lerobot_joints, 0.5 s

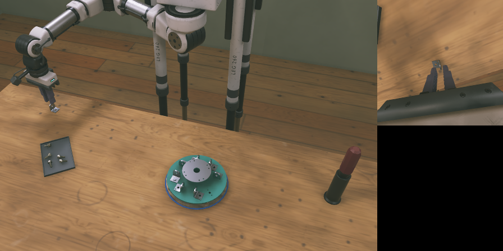R joints 114 97 -95 101 -84 84 -3, 467 -458 51, 0 0 -100, -18 -98 0, 16. Torso joints 549. Base. Camera 1236 345 869, -68 -23 -70, -31 95 -1
{"j1.pos": 114.0, "j2.pos": 97.1, "j3.pos": -95.1, "j4.pos": 101.3, "j5.pos": -84.0, "j6.pos": 83.5, "j7.pos": -3.2, "grip.pos": 14, "t1.pos": 549.1, "forward.pos": 0.0, "left.pos": 0.0, "turn_left.pos": 0.0}

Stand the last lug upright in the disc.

{"j1.pos": 113.7, "j2.pos": 95.5, "j3.pos": -97.2, "j4.pos": 101.0, "j5.pos": -85.9, "j6.pos": 81.9, "j7.pos": -3.2, "grip.pos": 14, "t1.pos": 549.1, "forward.pos": -0.1, "left.pos": 0.1, "turn_left.pos": 0.0}
